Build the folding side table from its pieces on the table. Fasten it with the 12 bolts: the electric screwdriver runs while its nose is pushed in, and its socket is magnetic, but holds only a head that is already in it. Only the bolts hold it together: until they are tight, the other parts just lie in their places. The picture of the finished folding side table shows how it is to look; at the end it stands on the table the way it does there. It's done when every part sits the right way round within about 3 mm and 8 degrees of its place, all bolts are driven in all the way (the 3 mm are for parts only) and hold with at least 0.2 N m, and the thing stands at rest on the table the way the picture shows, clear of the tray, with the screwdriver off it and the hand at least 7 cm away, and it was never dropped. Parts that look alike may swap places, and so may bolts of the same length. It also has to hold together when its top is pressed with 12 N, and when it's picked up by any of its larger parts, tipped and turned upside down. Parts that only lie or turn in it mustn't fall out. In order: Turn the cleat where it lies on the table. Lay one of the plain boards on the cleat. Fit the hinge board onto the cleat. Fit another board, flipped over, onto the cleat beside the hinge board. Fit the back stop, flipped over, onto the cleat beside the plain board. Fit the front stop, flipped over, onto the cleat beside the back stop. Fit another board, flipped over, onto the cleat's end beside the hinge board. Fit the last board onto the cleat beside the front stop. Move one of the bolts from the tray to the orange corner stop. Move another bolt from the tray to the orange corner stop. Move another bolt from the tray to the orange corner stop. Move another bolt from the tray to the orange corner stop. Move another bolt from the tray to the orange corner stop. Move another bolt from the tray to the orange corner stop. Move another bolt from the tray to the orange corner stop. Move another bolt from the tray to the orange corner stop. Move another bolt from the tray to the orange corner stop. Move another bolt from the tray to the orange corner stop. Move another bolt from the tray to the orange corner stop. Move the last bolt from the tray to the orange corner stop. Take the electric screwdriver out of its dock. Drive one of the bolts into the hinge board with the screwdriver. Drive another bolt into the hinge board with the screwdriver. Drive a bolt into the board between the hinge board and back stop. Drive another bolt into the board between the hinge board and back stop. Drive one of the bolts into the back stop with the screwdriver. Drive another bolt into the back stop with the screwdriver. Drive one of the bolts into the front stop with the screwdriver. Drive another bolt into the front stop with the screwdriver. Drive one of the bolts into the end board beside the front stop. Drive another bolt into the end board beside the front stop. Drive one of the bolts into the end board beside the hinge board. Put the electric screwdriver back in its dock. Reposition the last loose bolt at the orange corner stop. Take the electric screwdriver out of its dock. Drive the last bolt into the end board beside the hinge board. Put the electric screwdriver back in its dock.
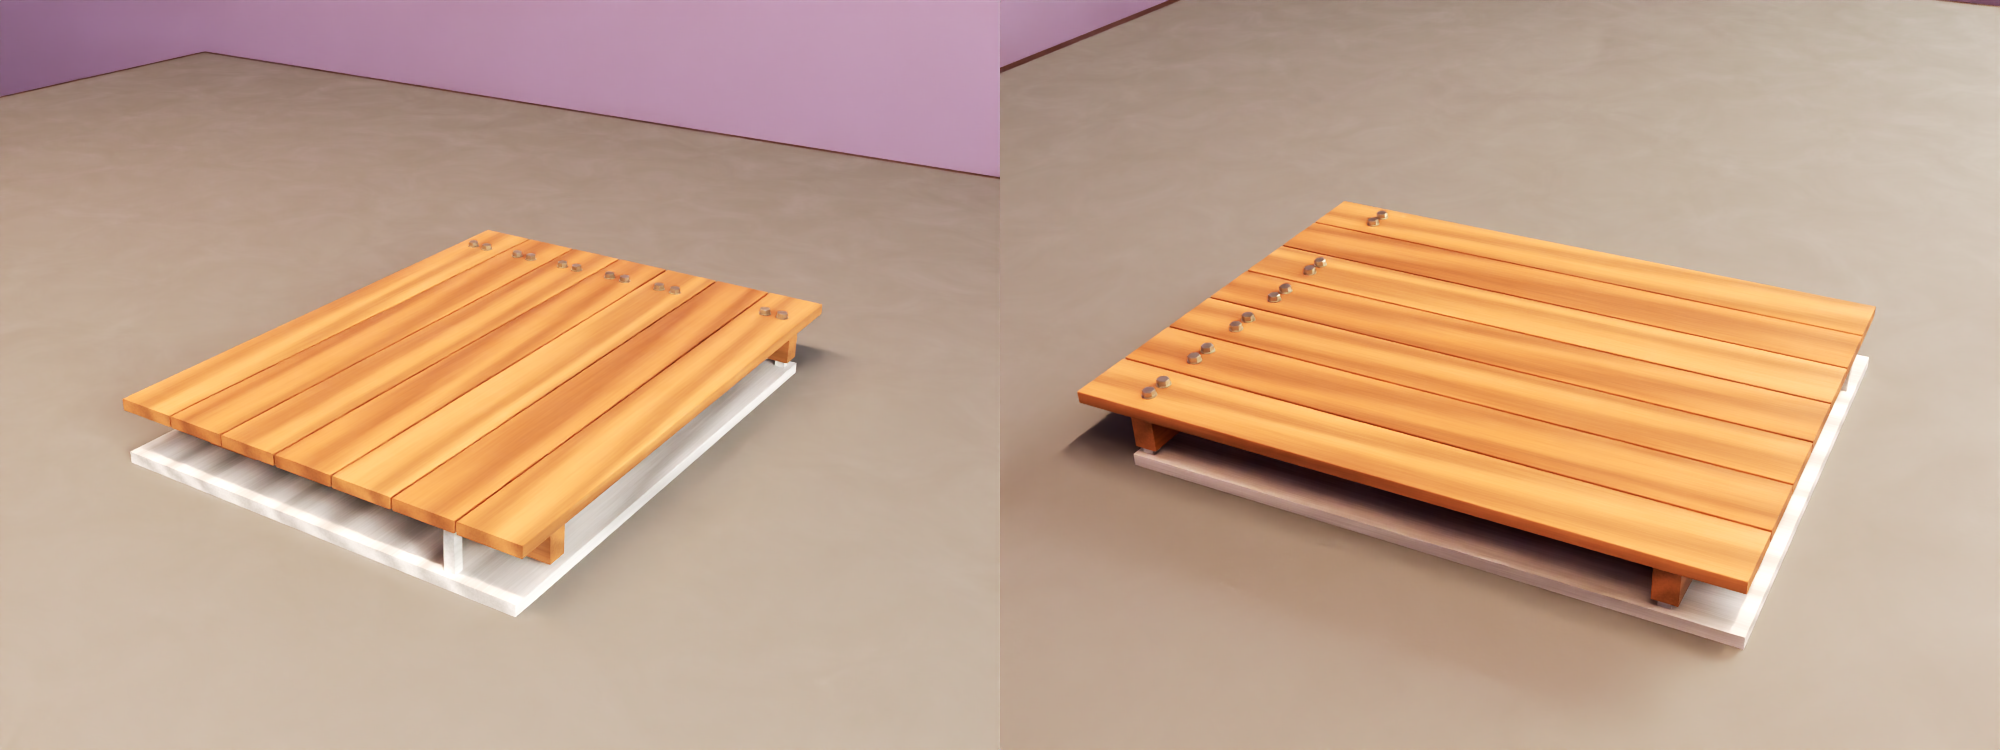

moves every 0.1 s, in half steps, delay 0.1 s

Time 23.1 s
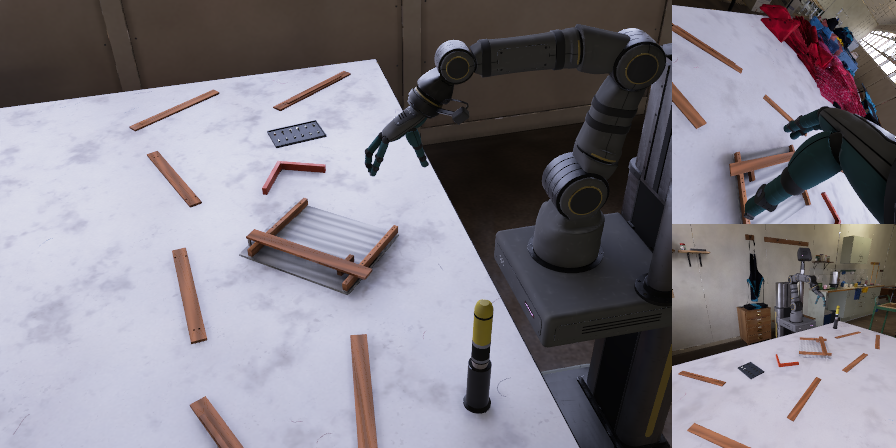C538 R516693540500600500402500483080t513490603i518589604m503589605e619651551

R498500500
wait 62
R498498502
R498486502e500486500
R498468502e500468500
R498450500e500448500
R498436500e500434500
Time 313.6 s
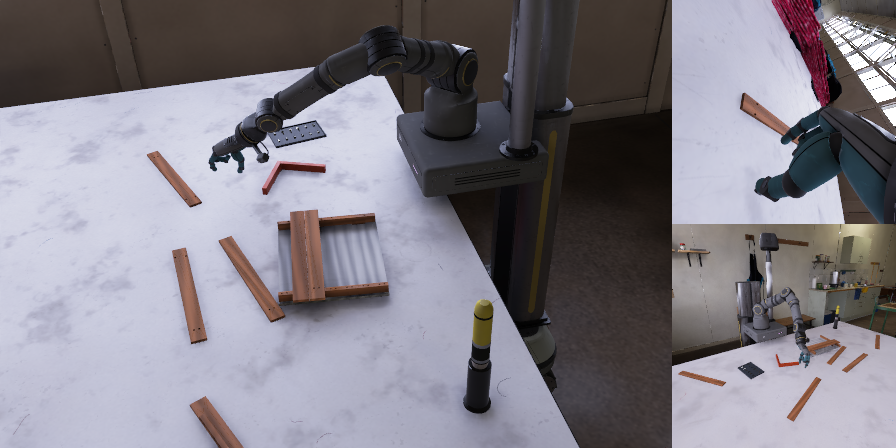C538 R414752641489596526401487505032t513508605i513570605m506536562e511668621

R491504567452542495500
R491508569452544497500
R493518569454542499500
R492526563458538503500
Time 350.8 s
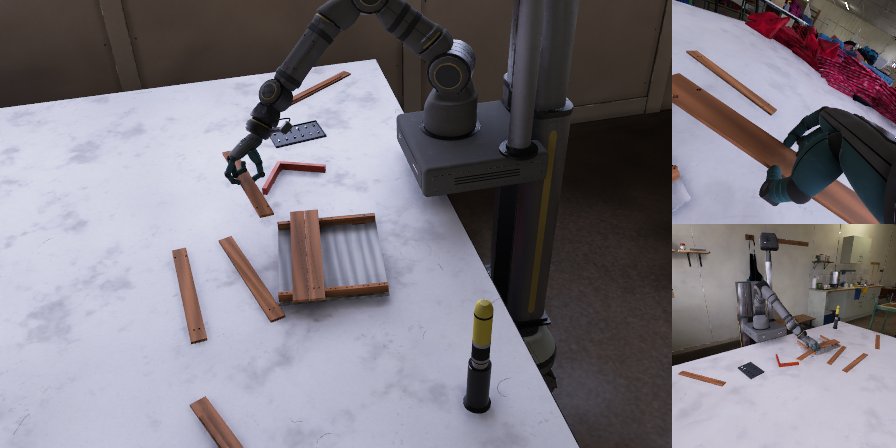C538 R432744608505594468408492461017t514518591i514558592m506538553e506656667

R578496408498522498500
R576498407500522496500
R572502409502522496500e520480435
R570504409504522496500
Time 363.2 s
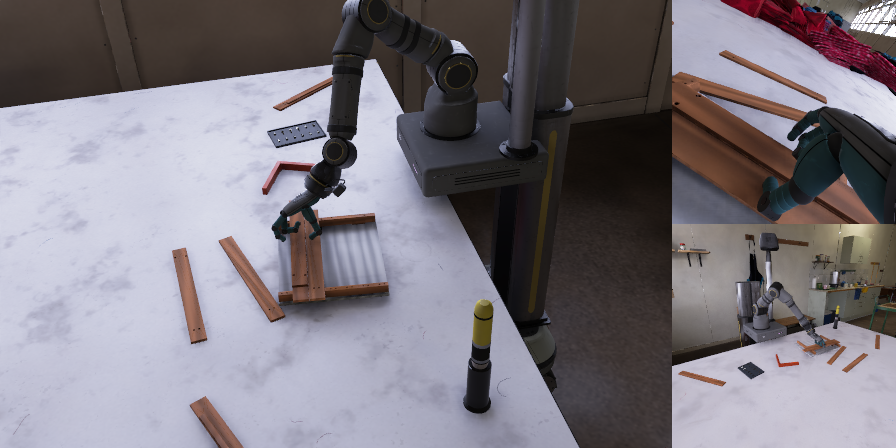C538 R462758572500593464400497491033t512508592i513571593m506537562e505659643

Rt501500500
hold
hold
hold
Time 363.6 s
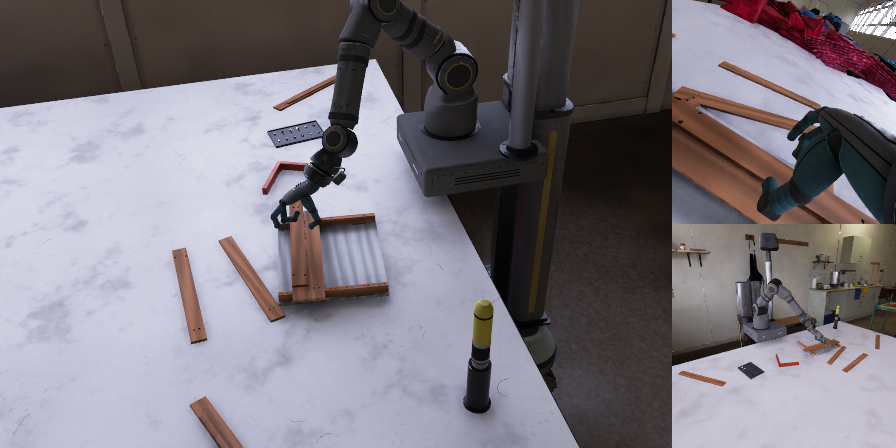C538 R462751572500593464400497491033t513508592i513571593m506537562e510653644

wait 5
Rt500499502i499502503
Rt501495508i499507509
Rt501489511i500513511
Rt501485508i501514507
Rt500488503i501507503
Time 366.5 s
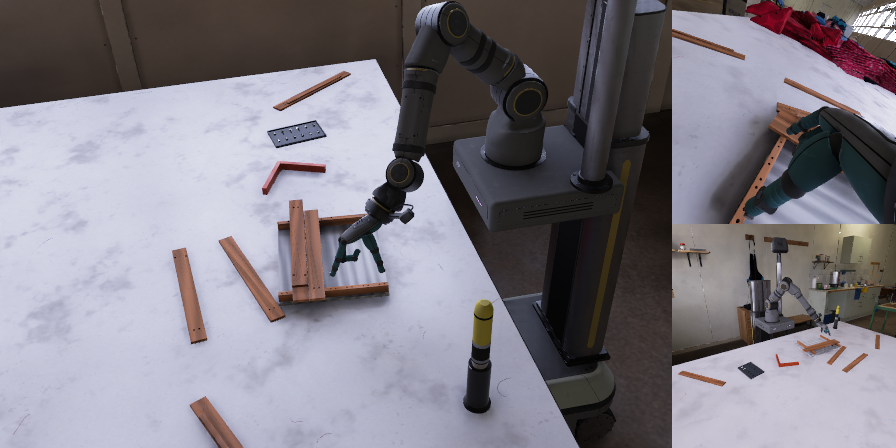C538 R497751532500593464400496491060t513490603i513589604m506537562e546653604

B489519500
hold
hold
hold
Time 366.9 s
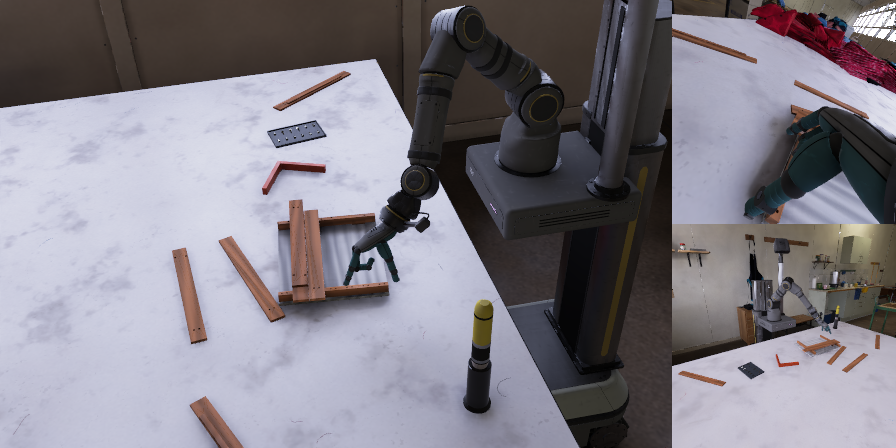C538 R501751528500593464400496491060t513490603i513589604m506537562e549653600

hold
hold
hold
hold
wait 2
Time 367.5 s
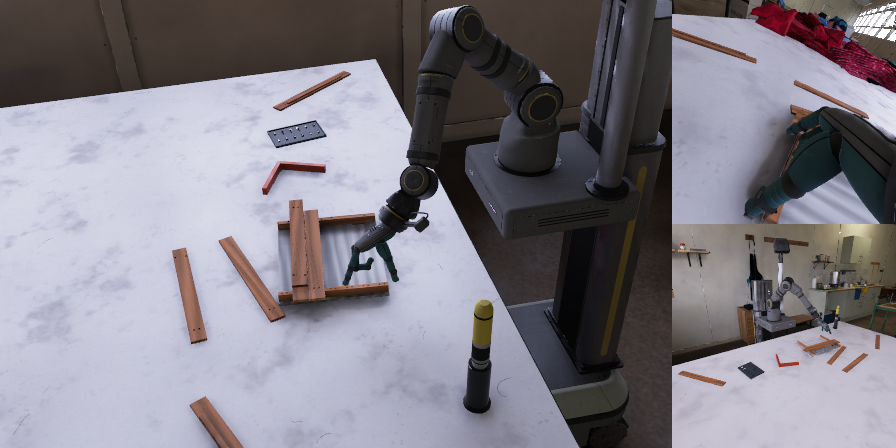C538 R501751528500593464400497491060t513490603i513589604m506537562e549653600

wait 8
R498498504t500509501i500497501
R493498515500500498500t500514501i500491501
R486498531500502496500t500515501i500489501
R472498558500502494500t500507500i500488500
R459496581502504494500t500506500i500495500
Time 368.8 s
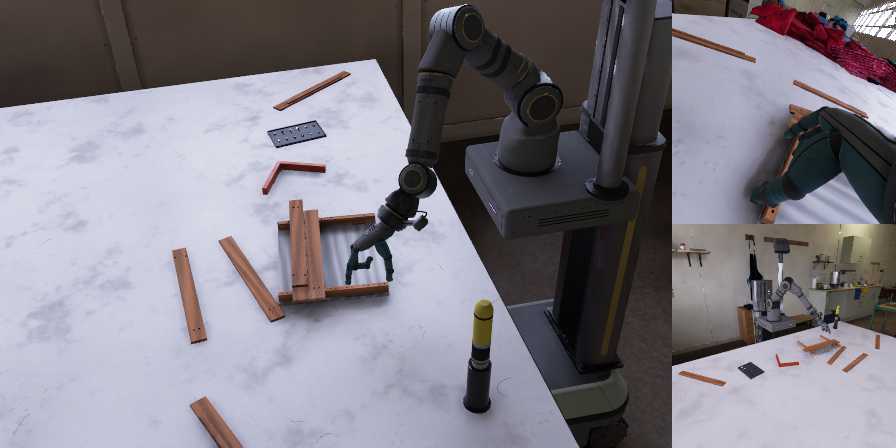C538 R500751530501593464400498491041t513504604i513578605m506537562e550653602

R451496598501504492500i500494500
R449494608499504492500t500506500
R447494612499504492500t500511499i500490500m500500498
R448492614497504492500t501518498i502483499m500500497
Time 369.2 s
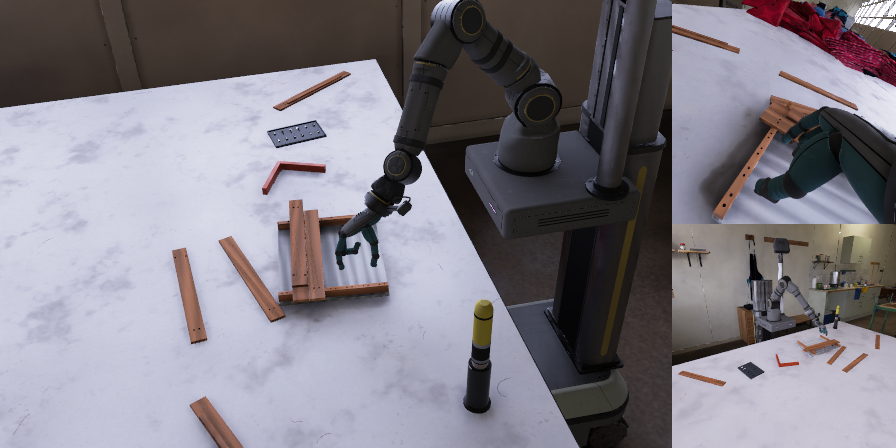C538 R494751542503593465400501493033t513508604i513572605m506537562e551651607

R447492612t500497500i500501500m499500501
R449492612498502494500
R447492610496502496500m500500502
R445492610
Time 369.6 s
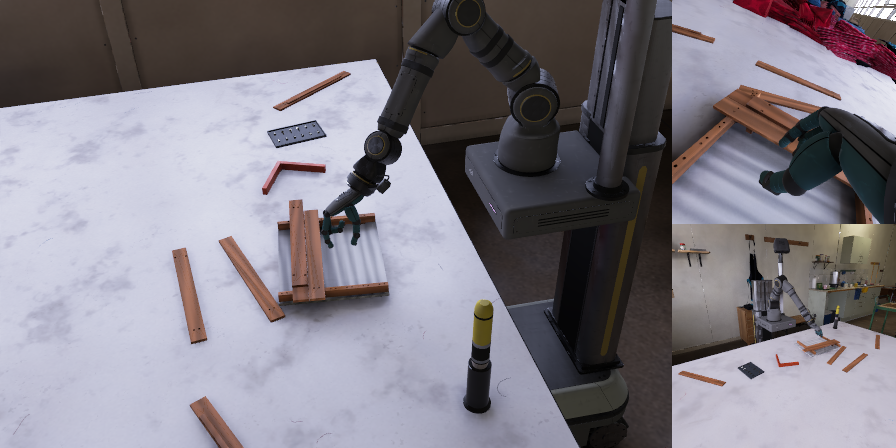C538 R485749562506593463400505495028t513511604i513569605m505537562e552649617

R443494610496502498500t500498500
R443492612496500500500
R443494612496500500500
R445492612496500502500
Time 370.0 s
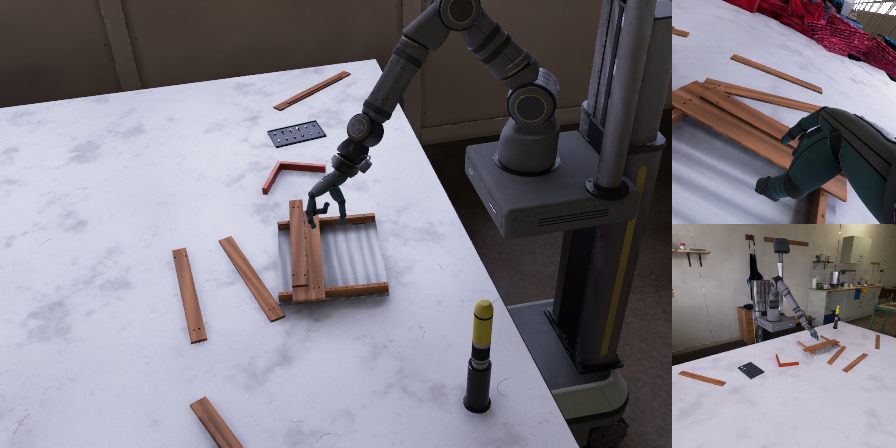C538 R478748576507592461400505495032t513508604i513570605m505537562e551651624

R443492610496500504500e493520547
R445492610496500504500
R445492610496498506500
R449492610496498506500
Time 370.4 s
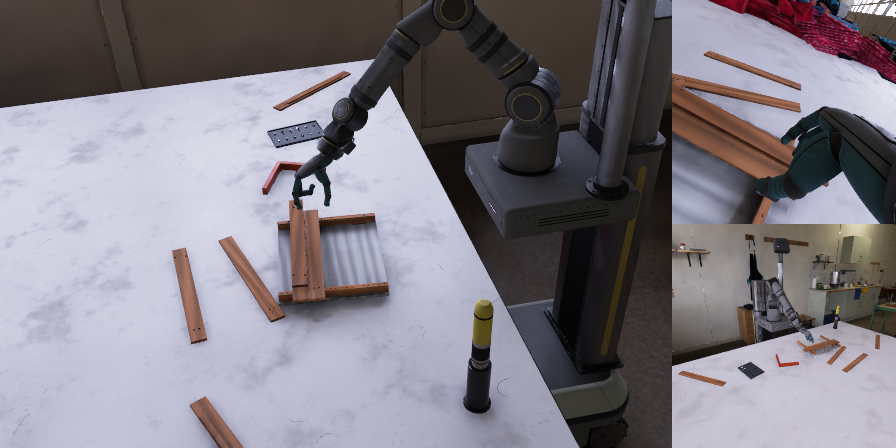C538 R468747595505591459400503495032t513508604i513570605m505537562e550655633

R453492607497498508500
R457492599
R465494581498498506500
R474498558
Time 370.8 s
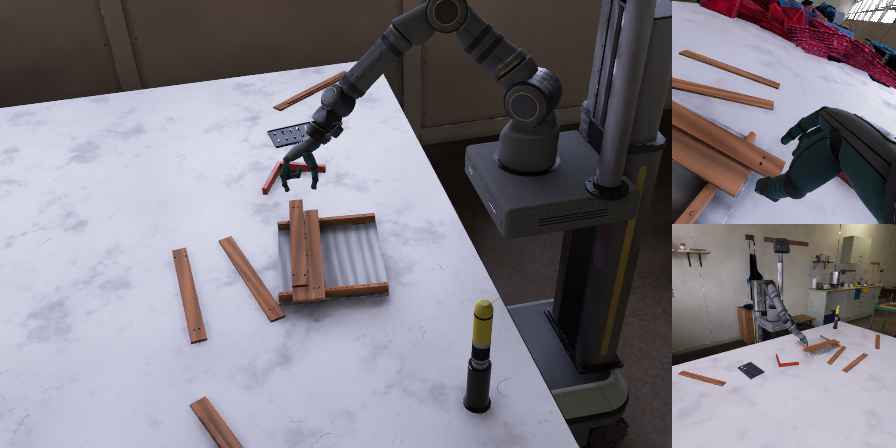C538 R462746610503591458400500494032t513508604i513570605m505537562e549658638

R484498533
R491500515500500502500
hold
hold
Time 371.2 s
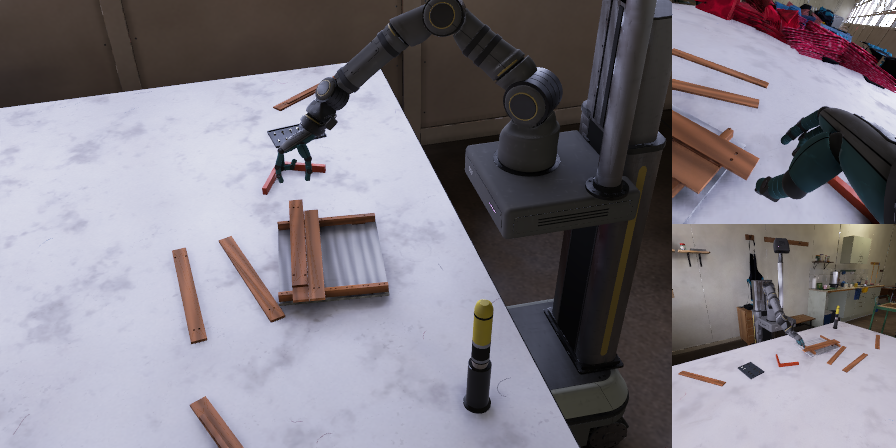C538 R458746617502591458400498493032t513508604i513570605m505537562e548661641

hold
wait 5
Re497496486
Re494492476
hold
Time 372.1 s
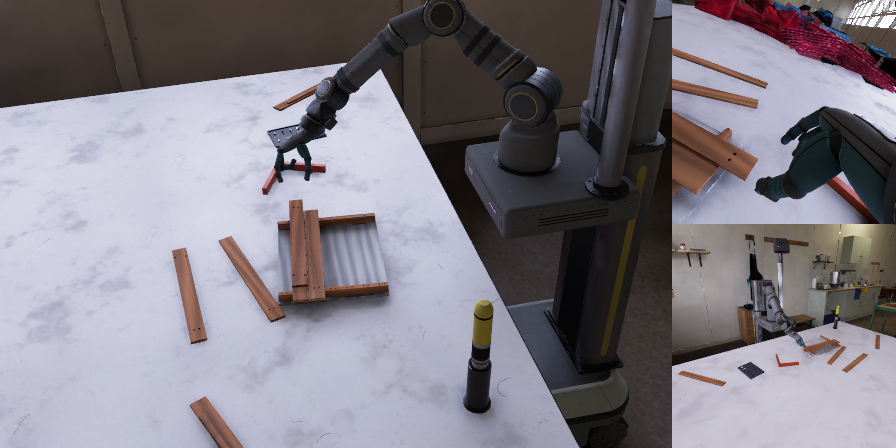C538 R458746617501591458400498493032t513508604i513570605m505537562e548661641

R500498500e495494480
hold
hold
hold
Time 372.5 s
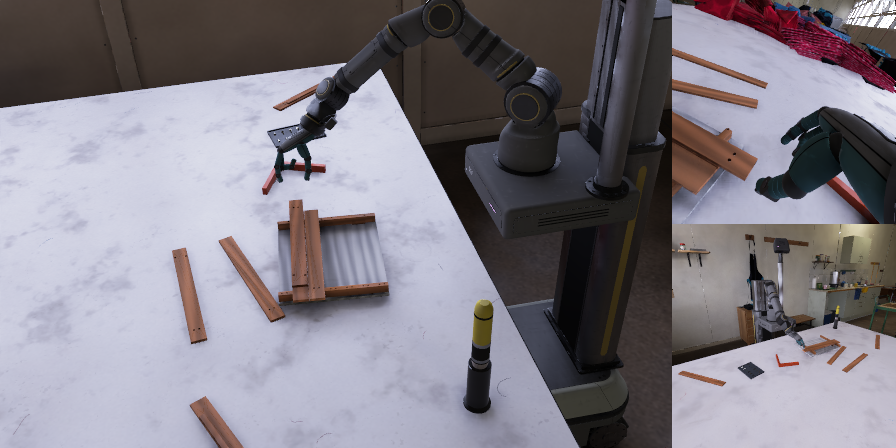C538 R458746617501591458400498493032t513508604i513570605m505537562e547660637

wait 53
R500502498
R499510490
R501520480
R502534466
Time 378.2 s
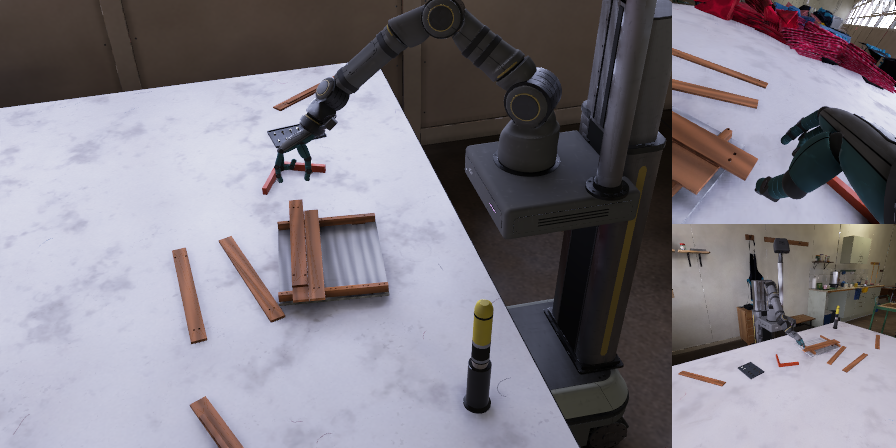C538 R458746616501591458400498493032t513508604i513570605m505537562e547660637

R503542460
R503548460
R504544466
R502538476
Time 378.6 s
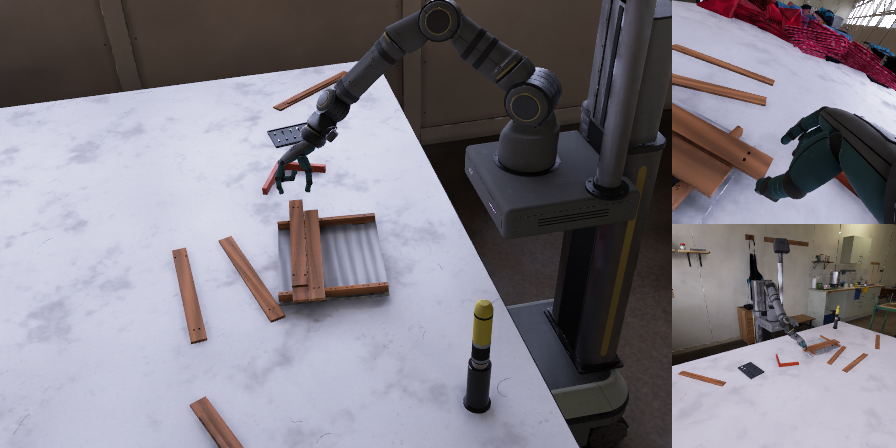C538 R459753611501591458400498493032t513508604i513570605m505537562e544663638

R501528484
R501518492
R500510496
hold
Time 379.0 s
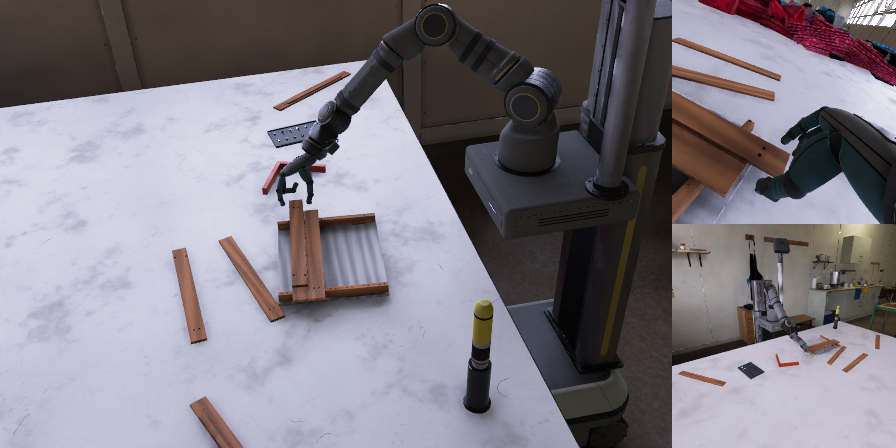C538 R459757608501591458400498493032t513508604i513570605m505537562e543666639

R500502500
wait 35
Rt500502500i500499500
Rt500507500i500493500
Rt500512500i500488500
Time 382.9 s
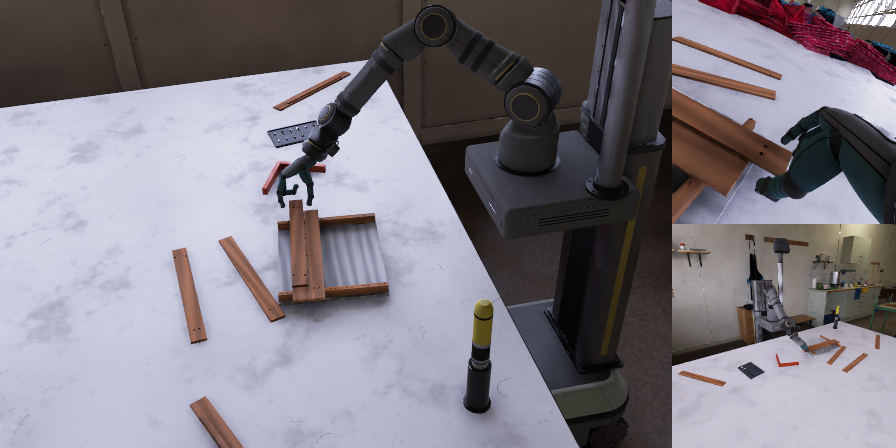C538 R459758608501591458400498493032t513509604i513570605m505537562e543666639

Rt500512500i500488500
Rt500510500
Rt500501499i500497499
Rt500505498i501493498m500500497
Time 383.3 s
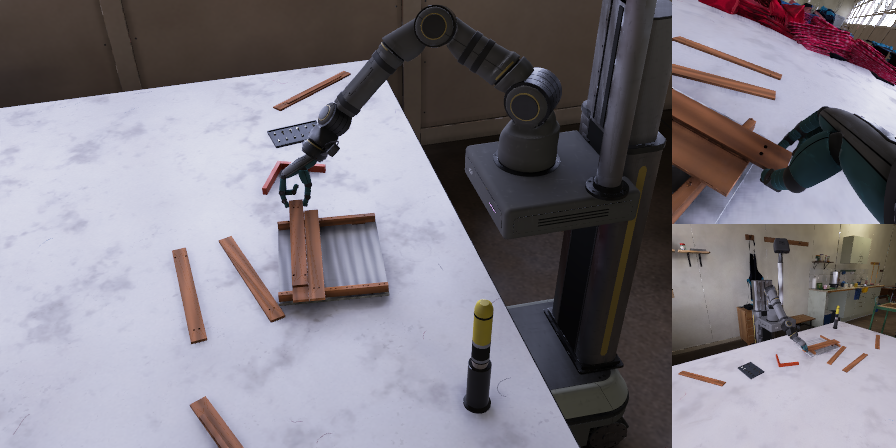C538 R459758608501591458400498493017t513519605i512560606m505537562e543666639

Rt500506498i501492498
Rt501509499i501491499
Rm500500497
hold
Ri501492498m500500497
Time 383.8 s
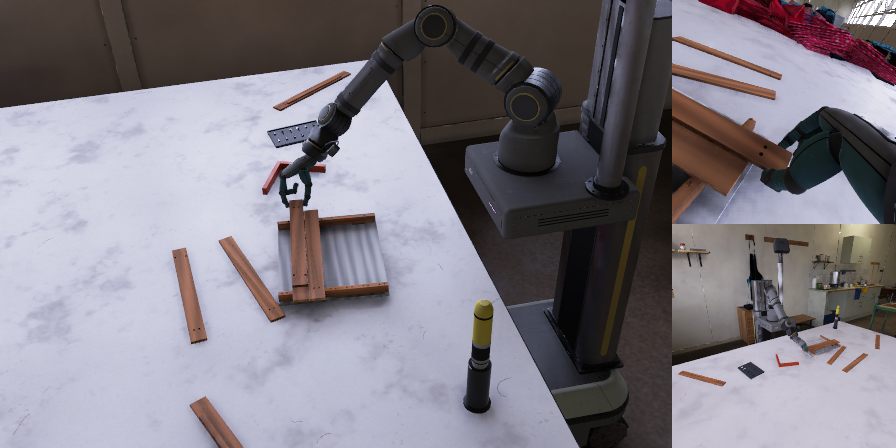C538 R459758608501591458400498493016t513518604i513559605m506537559e543666639

Rm500500497
hold
Rm500500498
Rm500501498
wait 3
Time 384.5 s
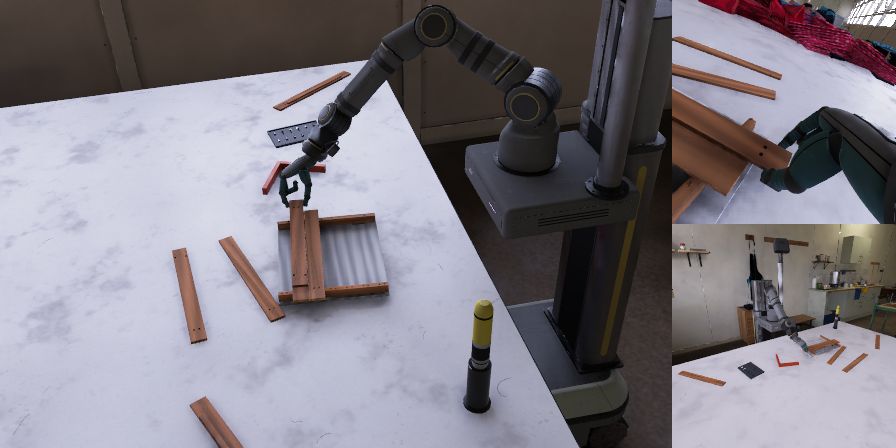C538 R459758608501591458400498493017t513518605i513559605m506538553e543666639

Rm500500499
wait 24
R500494500
R500486500
R500468500
R500448500
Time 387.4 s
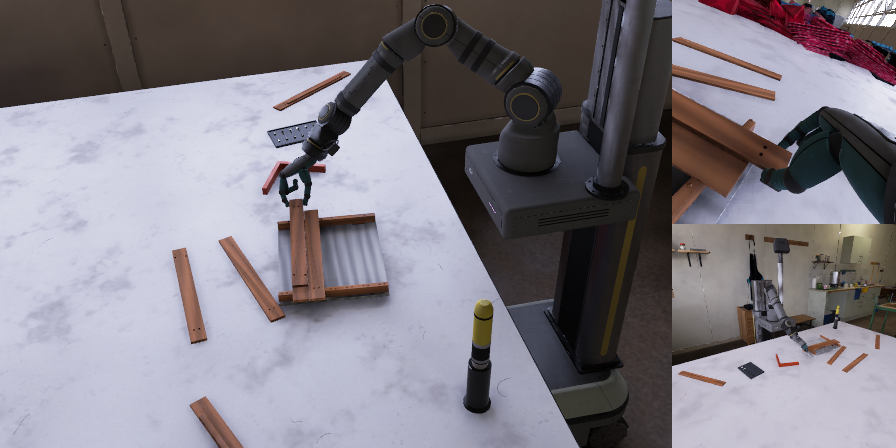C538 R459756608501591458400498493017t513518605i513559605m506538552e544665638

R500422498504498502500
R500400496508498501500
R500382494512498501500
R499372490514500501500
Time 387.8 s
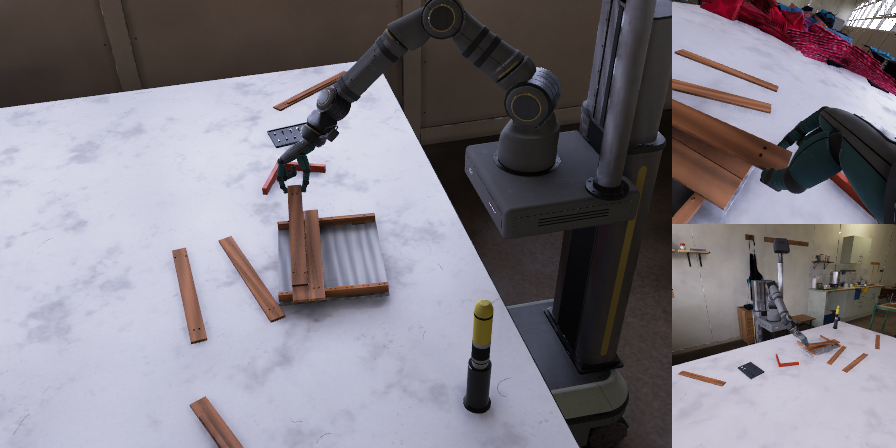C538 R459743607501592461400498492017t513518605i513559605m506538552e548656632

R499364490518500501500
R499360490520500503500
R499360492526500502500
R501362492532500502500
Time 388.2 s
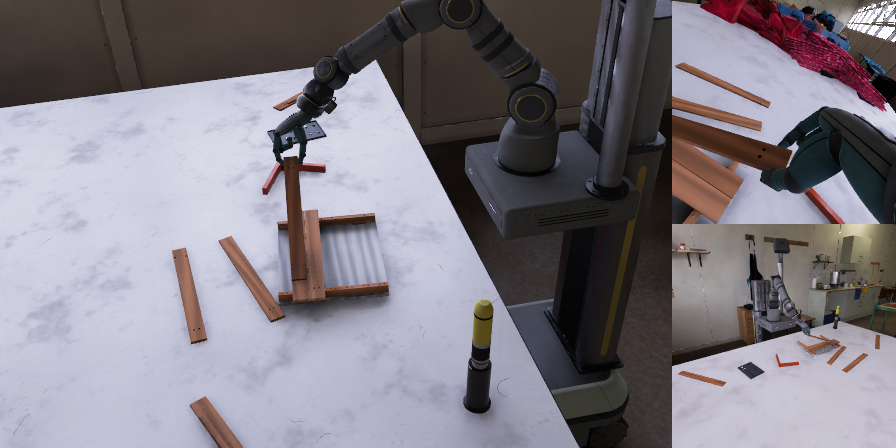C538 R459725606500595469400497492017t513518605i513559605m506538552e554649624

R501362492538500503500
R501362492542502503500
R501366492544502505500
R501372492546502505500
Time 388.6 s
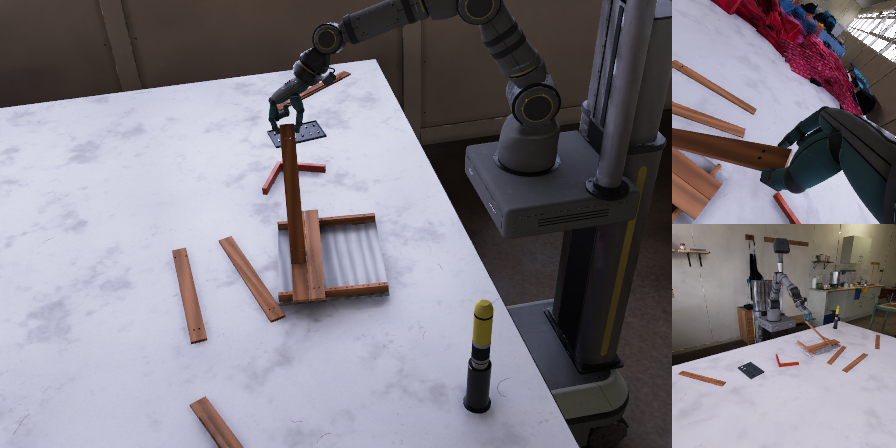C538 R459702606498600491400498491017t513518605i513559605m506538552e562642613

R501384492548500505500
R504400494548500505500
R519424491548500503500
R539446487546498503500
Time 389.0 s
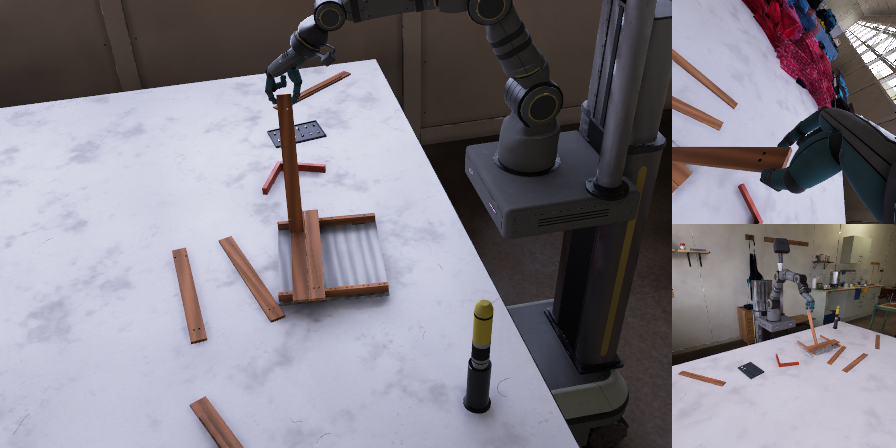C538 R460685605496599516400498491016t513519605i513558605m506538552e565641609

R567470483544496503500t500510498i501491498
R591490482540494501500
R591502484532494500500
R577508487524496498500i501492498
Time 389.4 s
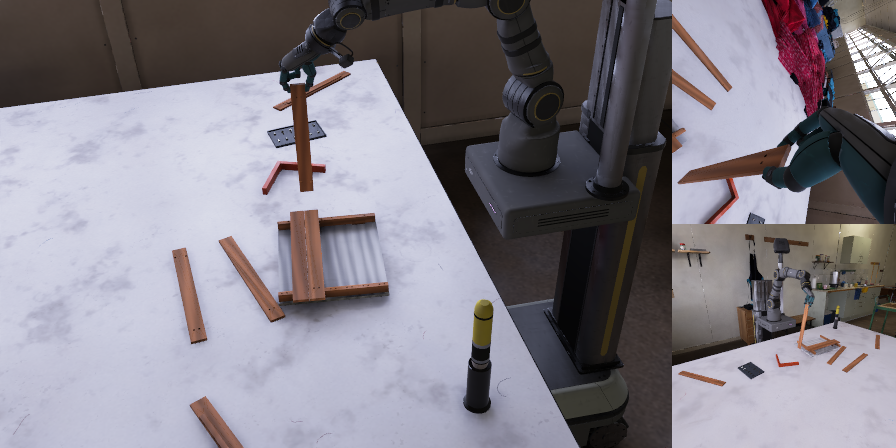C538 R469682603494593535401498489012t513522604i513556605m506538552e573638607

R550508493516498499500i501492499
hold
Rt501508498
hold
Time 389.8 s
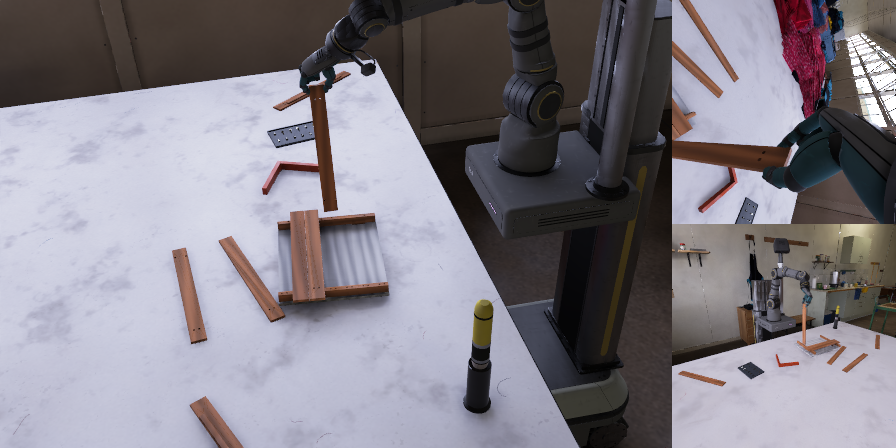C538 R478683602494590543401500487012t513522604i513556605m506538552e581635609

hold
hold
hold
hold
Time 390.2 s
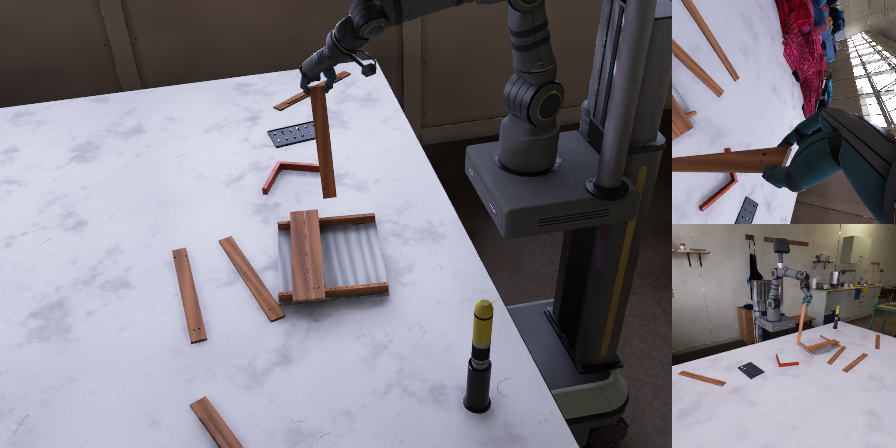C538 R478683602494590543401500487012t513522604i513556605m506538552e581635609

hold
hold
hold
hold
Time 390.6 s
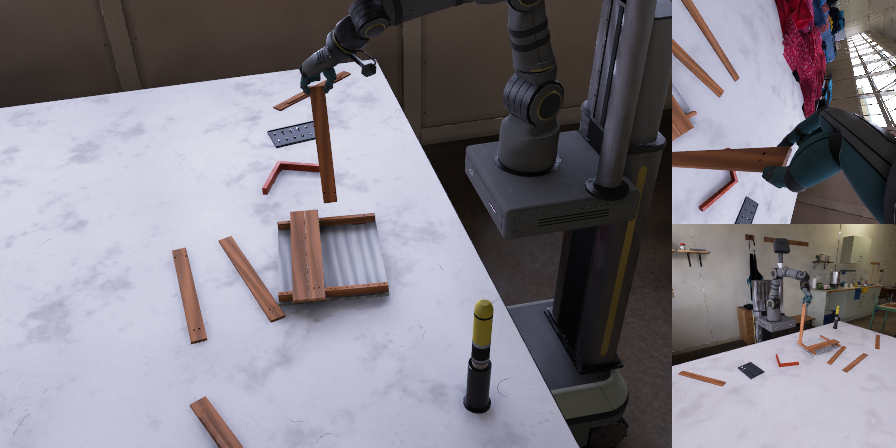C538 R478683602494590543401500487012t513522604i513556605m506538552e581635609

hold
hold
hold
hold
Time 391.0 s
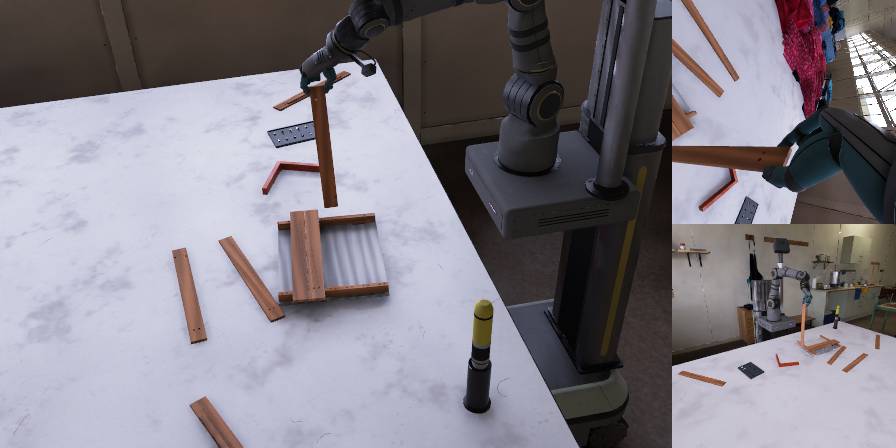C538 R478683602494590543401500487012t513522604i513556605m506538552e581635609

hold
hold
hold
hold
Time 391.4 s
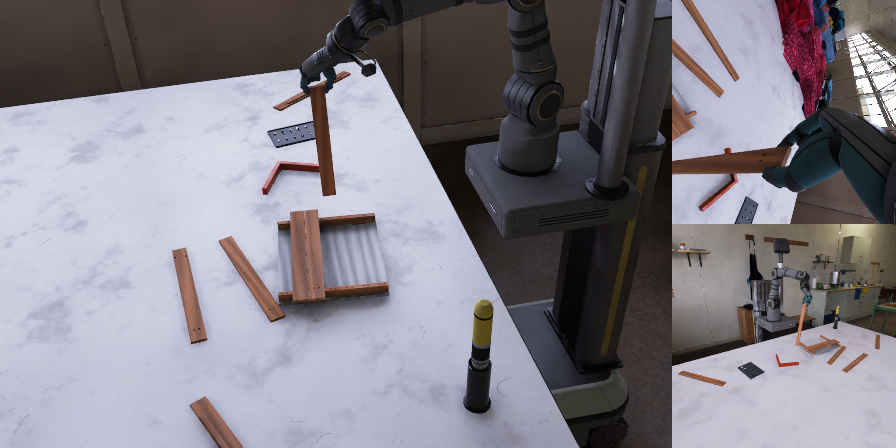C538 R478683602494590543401500487012t513522604i513556605m506538552e581635609

hold
hold
hold
hold
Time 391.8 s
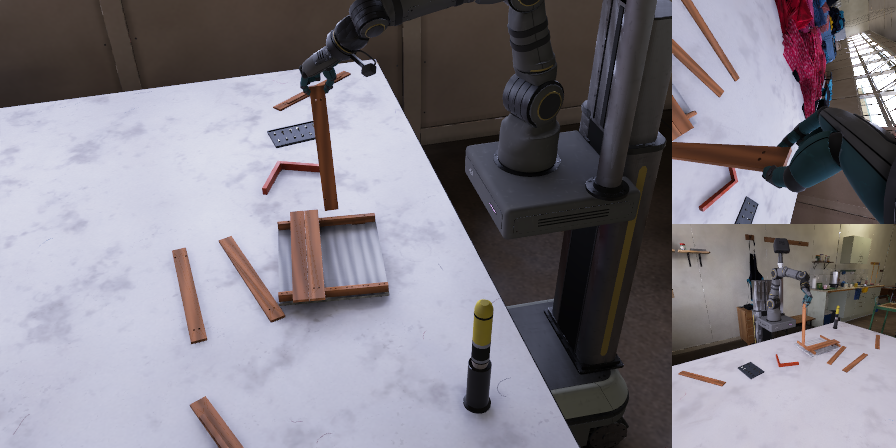C538 R478683602494590543401500487012t513522604i513556605m506538552e581635609

hold
Rt500507499
hold
hold
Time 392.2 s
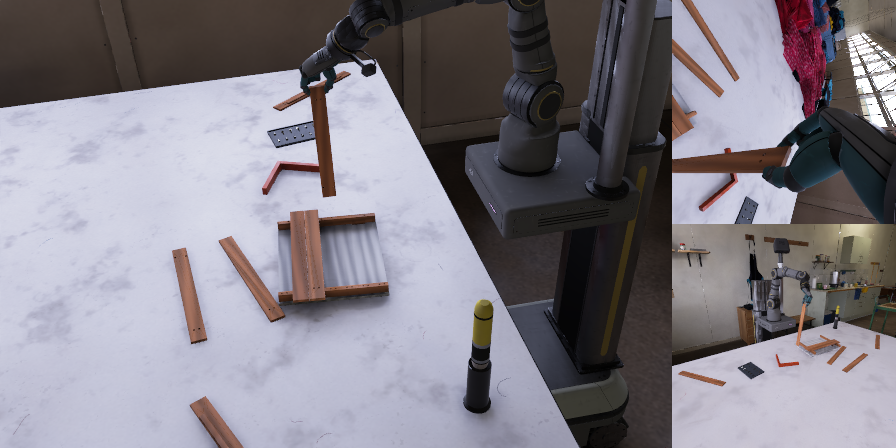C538 R478683602494590543401500487012t513522604i513556605m506538552e581635609

hold
Rt500508498
hold
hold
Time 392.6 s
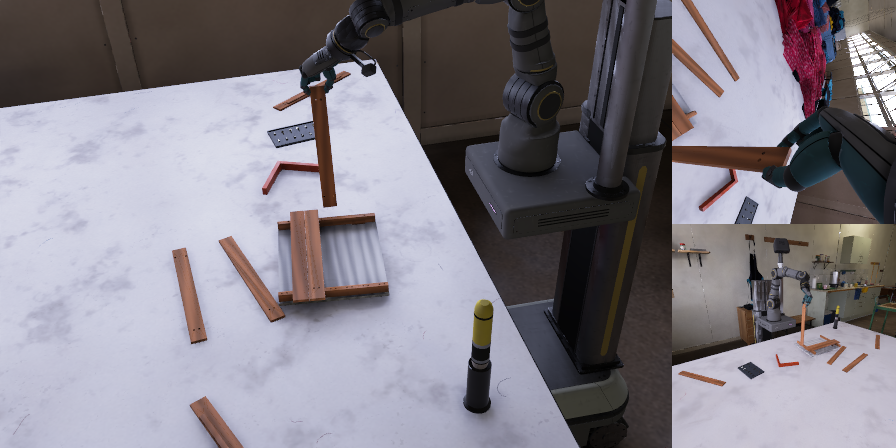C538 R478683602494590543401500487012t513522604i513556605m506538552e581635609

Ri501492498
hold
hold
hold
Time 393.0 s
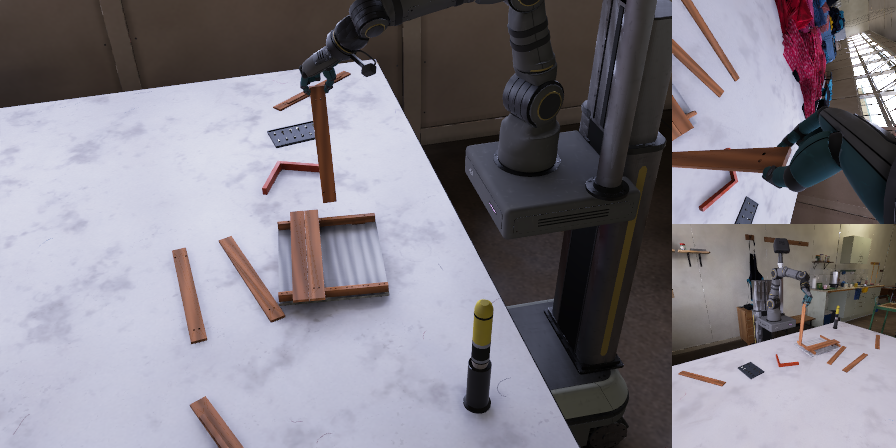C538 R478683602494590543401500487012t513522604i513556605m506538552e581635609

hold
hold
hold
hold
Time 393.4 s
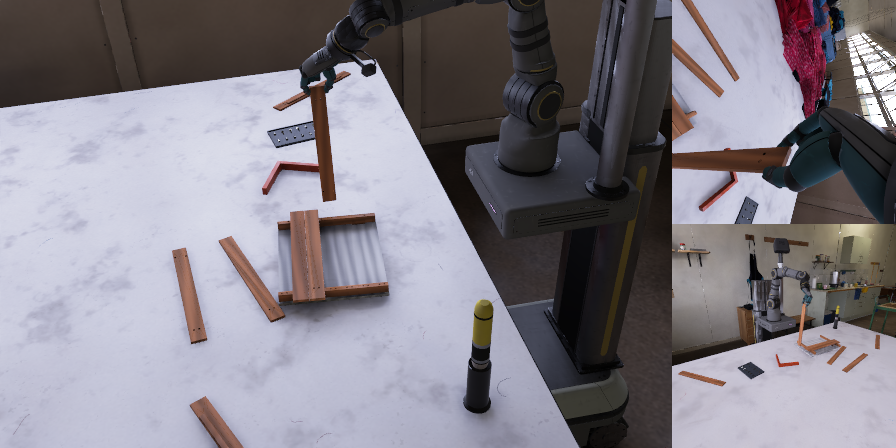C538 R478683602494590543401500487012t513522604i513556605m506538552e581635609

hold
hold
hold
hold
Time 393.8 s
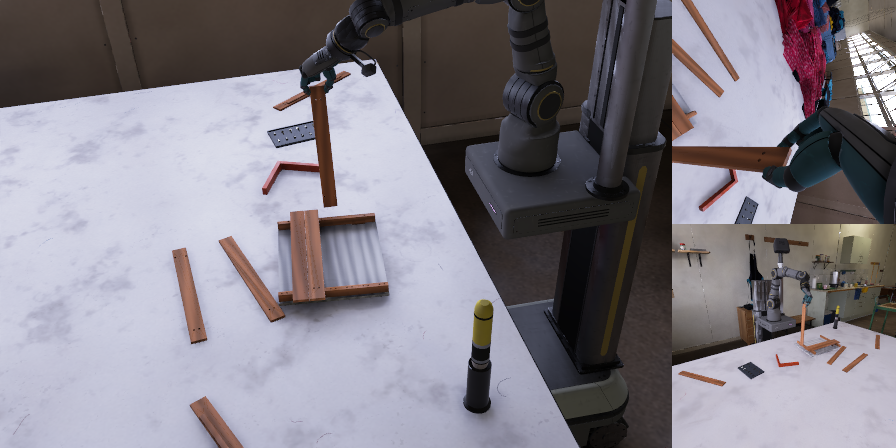C538 R478683602494590543401500487012t513522604i513556605m506538552e581635609

R500504498498500502500
R504512496498498504500t501507498
R504524494
R504536494498500504500
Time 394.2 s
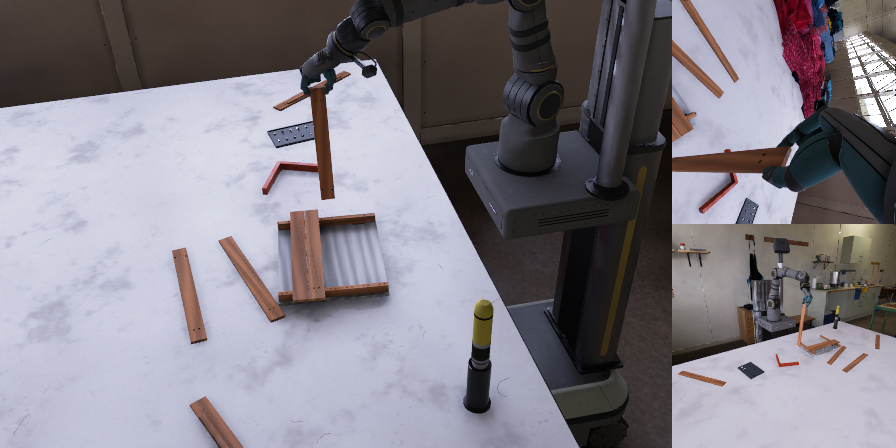C538 R478684602493590543401499487012t513522604i513556605m506538552e581635609

R501538490
R499534482
R499524462
R502516438
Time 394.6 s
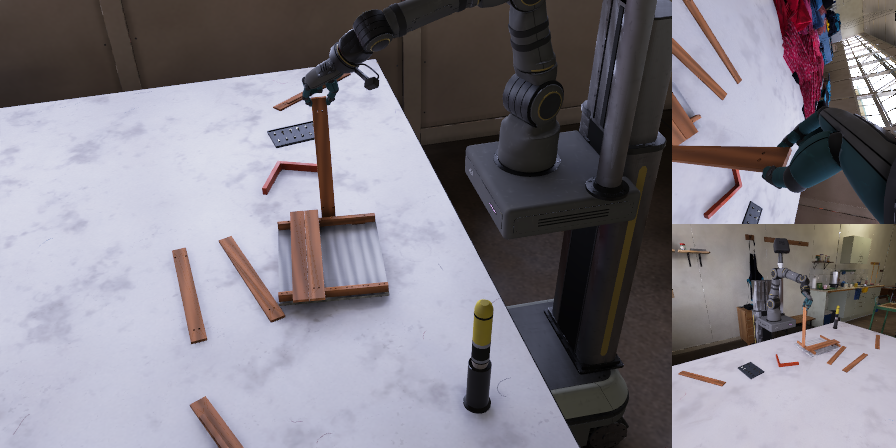C538 R478690599492590542401497487012t513522604i513556605m506538552e581635609

R508512411500498500500
R513516391498498500500
R516522383
R516528381498498500500
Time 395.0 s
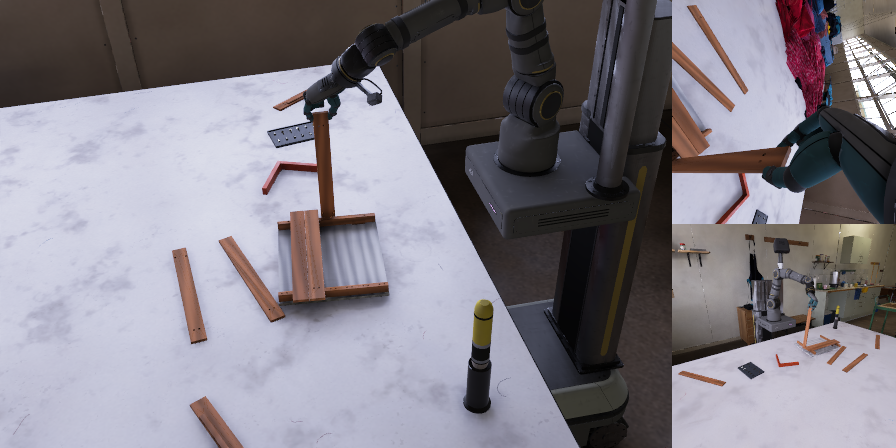C538 R479692586492590542401497486012t513522604i513556605m506538552e579636606

R516536381498498498500
R514542383
R514552387496498498500
R515562391
